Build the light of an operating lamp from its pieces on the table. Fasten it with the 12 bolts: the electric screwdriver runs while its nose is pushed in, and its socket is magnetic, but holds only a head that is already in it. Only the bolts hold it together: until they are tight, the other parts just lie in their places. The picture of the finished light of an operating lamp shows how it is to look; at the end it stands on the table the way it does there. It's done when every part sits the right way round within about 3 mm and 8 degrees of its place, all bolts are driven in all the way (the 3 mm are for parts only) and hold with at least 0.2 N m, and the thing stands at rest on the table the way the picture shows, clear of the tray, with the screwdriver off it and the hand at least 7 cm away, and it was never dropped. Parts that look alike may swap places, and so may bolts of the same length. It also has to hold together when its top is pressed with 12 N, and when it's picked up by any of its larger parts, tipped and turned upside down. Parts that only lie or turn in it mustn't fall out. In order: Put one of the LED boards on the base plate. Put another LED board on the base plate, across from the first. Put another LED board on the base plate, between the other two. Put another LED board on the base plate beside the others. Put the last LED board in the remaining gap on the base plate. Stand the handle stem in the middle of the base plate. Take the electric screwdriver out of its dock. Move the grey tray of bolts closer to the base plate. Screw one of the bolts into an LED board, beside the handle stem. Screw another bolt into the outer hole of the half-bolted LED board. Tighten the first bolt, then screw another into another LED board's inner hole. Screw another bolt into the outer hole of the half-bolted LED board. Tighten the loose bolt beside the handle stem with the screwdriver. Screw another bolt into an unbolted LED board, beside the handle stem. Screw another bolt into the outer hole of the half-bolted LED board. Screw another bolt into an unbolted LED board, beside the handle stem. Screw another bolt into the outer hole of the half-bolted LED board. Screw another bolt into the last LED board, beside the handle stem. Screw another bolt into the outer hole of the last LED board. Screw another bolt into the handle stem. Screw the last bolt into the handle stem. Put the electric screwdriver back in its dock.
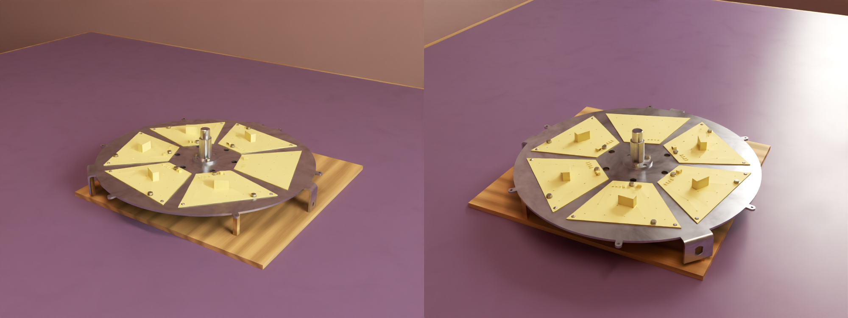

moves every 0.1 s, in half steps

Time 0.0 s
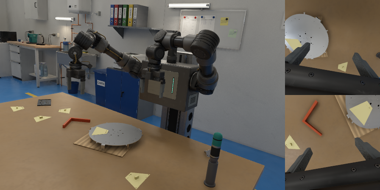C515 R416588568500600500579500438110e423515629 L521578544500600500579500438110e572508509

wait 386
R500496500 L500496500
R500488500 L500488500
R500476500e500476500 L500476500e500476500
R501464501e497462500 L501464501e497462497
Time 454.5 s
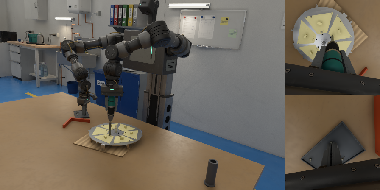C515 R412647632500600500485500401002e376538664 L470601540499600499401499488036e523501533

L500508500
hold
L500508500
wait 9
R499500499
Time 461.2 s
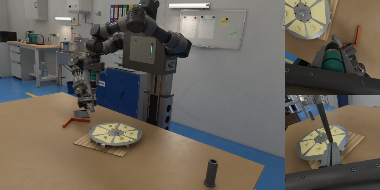C515 R438618579552524418415500447002e383568687 L438577579499600500406499534036e495485562

L501498501500564500500
R501496501 L501498501500568500500
L501498501500566500500
R501496501 L501498501500564500500e500480514
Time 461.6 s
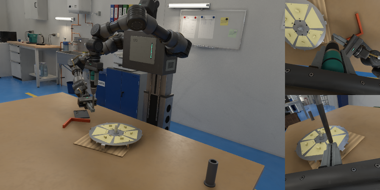C515 R439618579552524418415500447002e383568687 L439577579500600500430500571036e495483564

L500498503500562500500
R499500501 L500498503500560500500
L501496501500544500500
R499498499 L500496500501504501500
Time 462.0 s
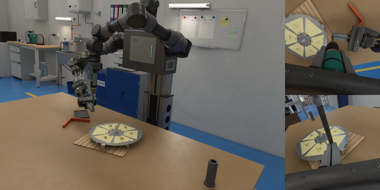C515 R438618579552523418415500447001e383568687 L438577579499600500458500591036e495480566

R501498499 L501496499501466499500
L501498499501440499500
R501498501 L503498500501432499500
L501498501500428500500
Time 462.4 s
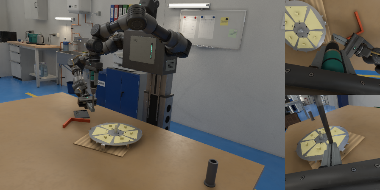C515 R438618579552524418415500447001e383568687 L438577579500600500427500568036e495482564

L501498501500428500500
L503498500500426500500e500514492
L501498499500428500500
L501498499500428500500
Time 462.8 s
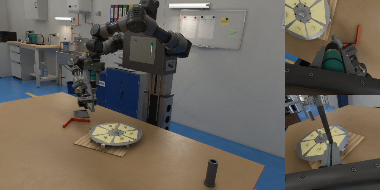C515 R438618579552524418415500447001e383568687 L439577579500600500403500526036e495485562

L501498501500428500500
L503498500500428500500
L501498501500428500500
L503498500500428500500e499512493
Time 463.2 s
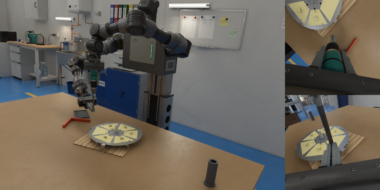C515 R438617579552524418415500447001e383568687 L439577579500600500403499477036e495489560

L501498501500436500500e499502499
L501498501500460500500
hold
hold
